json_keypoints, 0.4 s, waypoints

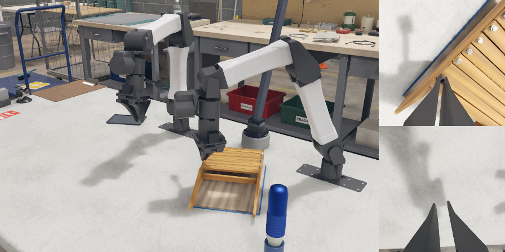R 326 -245 145, 25 7 -97, -25 97 1, 16. L 320 12 85, 2 -1 -100, -82 58 -2, 6. Camera 1151 657 618, -71 -59 -38, -64 77 -2
{"right": {"points": [296.8, -253.6, 261.2, 330.8, -262.8, 145.0, 321.6, -227.5, 145.3]}, "left": {"points": [317.7, 12.8, 205.0, 309.5, 19.0, 84.7, 330.8, 4.0, 85.3]}}

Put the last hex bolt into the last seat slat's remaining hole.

{"right": {"points": [296.7, -253.6, 261.2, 330.7, -262.6, 145.0, 321.6, -227.8, 145.3]}, "left": {"points": [319.2, 12.3, 200.6, 311.5, 18.2, 80.4, 329.6, 5.6, 80.7]}}
